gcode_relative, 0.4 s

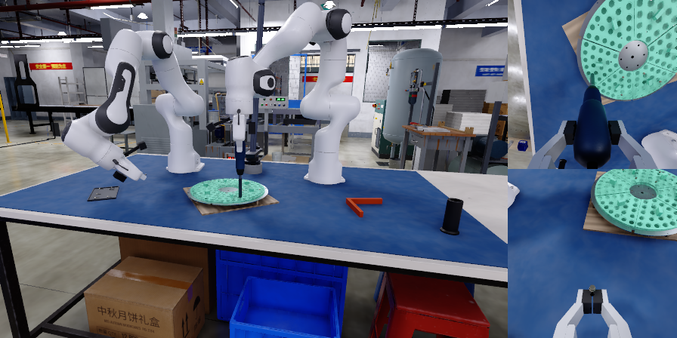R 490 -307 87, -56 52 -65, 68 73 -1, 2. L 483 67 214, 0 1 -100, -97 -25 0, 36. Camera 1406 326 380, -95 -21 -24, -22 97 1

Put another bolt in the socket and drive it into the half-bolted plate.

T1 G91 G1 X8.2 Y41.4 Z7.0 A9.5 B9.5 C-9.2 S0.2
T2 G91 G1 X0.0 Y0.0 Z0.0 A0.0 B0.0 C0.0 S26.6
